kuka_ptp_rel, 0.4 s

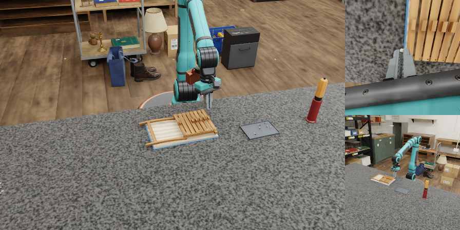R joints 24 -14 127 4 59 154, 479 -170 70, 14 0 -99, 0 -100 0, 6. Base. Camera 1378 -929 855, -69 43 -58, 53 85 0

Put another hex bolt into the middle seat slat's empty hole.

PTP_REL {A1 9.22, A2 -7.11, A3 8.42, A4 7.83, A5 -15.07, A6 -2.15}
GRIP(0.0)
